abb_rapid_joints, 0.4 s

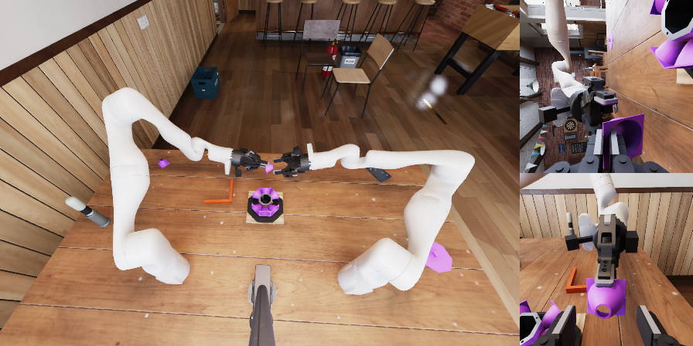R joints -43 86 -72 108 -1 24 100, 487 -50 148, 0 97 -26, 100 0 -1, 62. L joints -16 62 -27 103 -70 62 -112, 487 17 160, -9 -98 -16, 3 16 -99, 6. Camera -85 4 819, 62 3 -79, 5 -100 0
T_ROB_R: MoveAbsJ [-42.7,86.4,-72.3,108.5,-1.2,23.7,99.8], vmax, fine, tool0;
T_ROB_R: g_MoveTo 62.2;
T_ROB_L: MoveAbsJ [-16.3,62.4,-26.6,103.0,-70.1,62.0,-112.2], vmax, fine, tool0;
T_ROB_L: g_MoveTo 5.7;

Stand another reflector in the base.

T_ROB_R: MoveAbsJ [-47.3,83.6,-70.4,108.0,-7.9,29.6,90.3], vmax, fine, tool0;
T_ROB_R: g_MoveTo 35.4;
T_ROB_L: MoveAbsJ [-20.1,54.9,-25.7,112.0,-70.7,60.4,-111.1], vmax, fine, tool0;
T_ROB_L: g_MoveTo 0.0;
